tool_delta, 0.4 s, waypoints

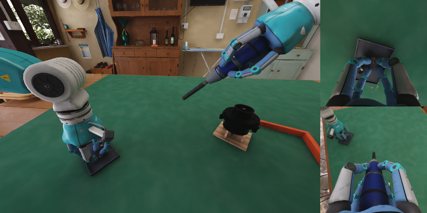R 166 62 284, -60 74 30, 78 46 41, 28, tips 0 -21 122, 21 0 122, 0 21 123, -21 0 122. L -183 281 205, 0 100 0, 31 0 -95, 20, tips 0 17 123, 17 0 123, 0 -17 123, -16 0 123. Base. Head 0 32. Camera 296, 0 53 85, 100 0 0

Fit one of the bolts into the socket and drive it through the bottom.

R458469569522523501485t501529481i458503462m503456460r539503468 L500500501500500500501t500501500i501500500m500500500r500500500 B500500500
